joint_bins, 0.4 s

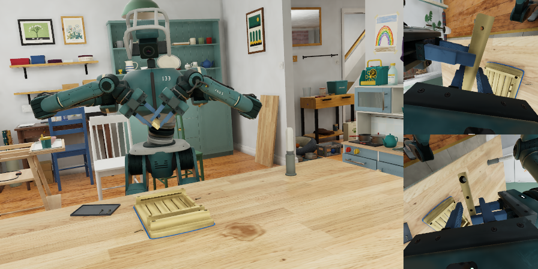R joints 82 43 -72 118 -76 61 -109, 388 -7 295, 0 71 -71, -1 71 71, 38. L joints 66 34 -52 111 95 -76 69, 421 6 291, 1 -71 -71, 0 71 -71, 27. Torso joints 382. Base. Camera 1755 25 447, -98 11 -16, 12 99 -8

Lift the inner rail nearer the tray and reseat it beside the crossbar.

127 125 126 127 126 127 129 0 128 128 128 128 128 128 128 0 128 128 128 128
